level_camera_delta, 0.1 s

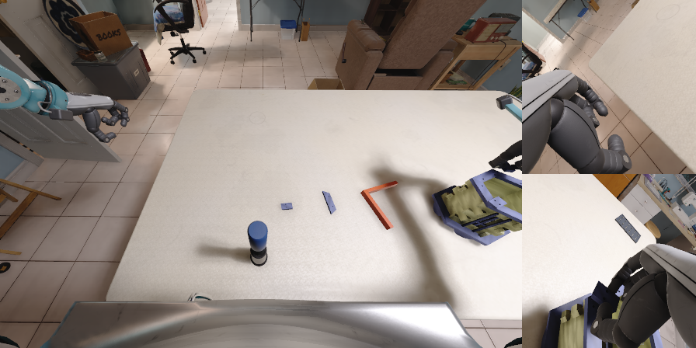R 643 373 274, 0 100 -1, 99 0 -15, 7, tips 17 31 106, 18 63 107, 6 44 66. L -394 333 374, 0 100 0, -19 0 -98, 19, tips 17 -24 106, 17 -71 108, 6 -44 74. Base. Head 0 55. Camera 524, 0 82 57, 100 0 0

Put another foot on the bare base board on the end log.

R502507497500501500497t500502499i500497499m500500500 L500500500500500500499t500500500i500500500m500500500 B500500500
